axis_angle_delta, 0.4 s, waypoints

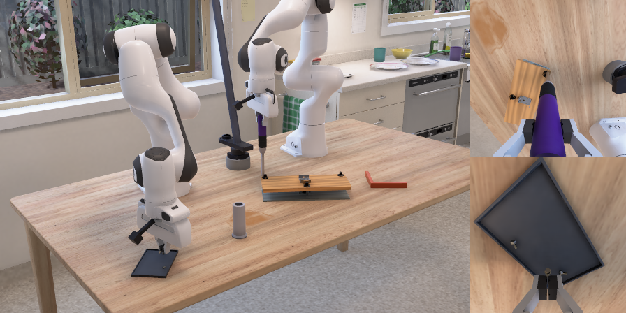R 502 -630 38, 0 0 -100, -98 -18 0, 2. L 272 -89 266, 0 -1 -100, -97 26 0, 30. Camera 1762 -1279 768, -77 55 -31, 59 81 -2

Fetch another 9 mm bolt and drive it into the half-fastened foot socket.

right position: -1.0 3.2 2.9; rotation: 0.30 0.01 -0.95 14.2; gripper: 0.0
left position: -0.2 0.2 -0.1; gripper: 0.0
